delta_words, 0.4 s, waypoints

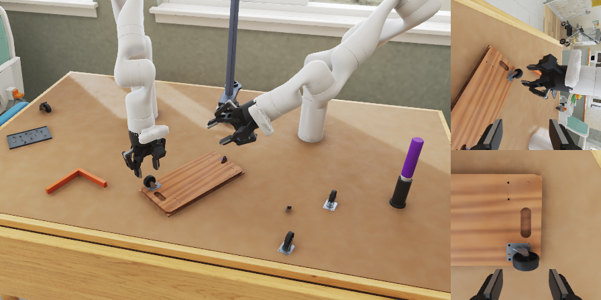R -234 772 1006, 0 100 0, -74 0 -67, 54. L -12 630 986, -79 58 17, -57 -81 12, 54. Camera 868, 0 57 82, 100 0 0

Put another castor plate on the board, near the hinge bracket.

R left 112 up 14 away 111 ccw 2 close 4 L right 0 tipaway 0
